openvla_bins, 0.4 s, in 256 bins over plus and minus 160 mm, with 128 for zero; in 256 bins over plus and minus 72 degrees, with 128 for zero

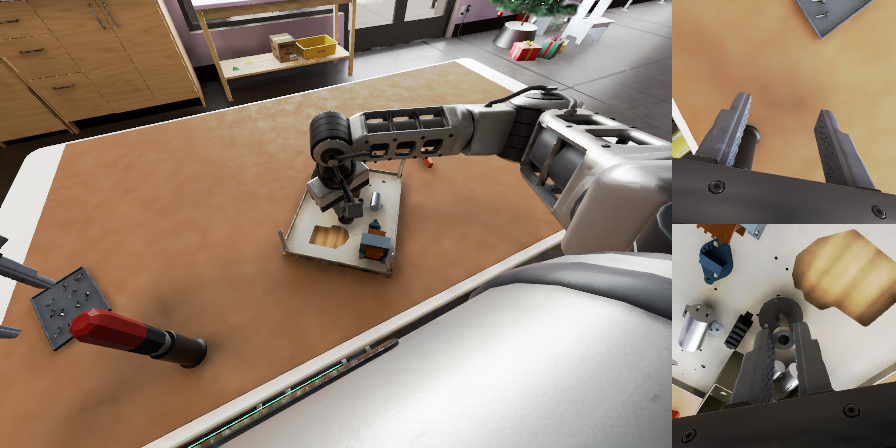R 17 -36 532, 12 42 90, -83 54 -15, 17. L -408 106 303, 0 58 81, -1 -81 58, 52. Base. Head -25 54. Camera 1240, 0 -59 -81

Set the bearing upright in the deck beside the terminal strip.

130 127 129 124 123 132 16 128 128 128 128 128 128 121 128 128 128 128 128
